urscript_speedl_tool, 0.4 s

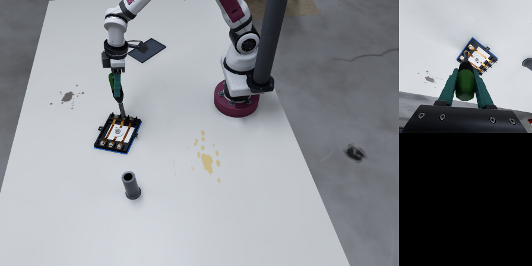R -269 739 766, -19 98 -7, 31 0 -95, 34. Camera 1661, 0 78 62, 100 -1 0

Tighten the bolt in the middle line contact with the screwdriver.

speedl(in_tool([0.000, -0.001, 0.005, 0.01, -0.01, 0.00]), a=5)
rq_move(255)
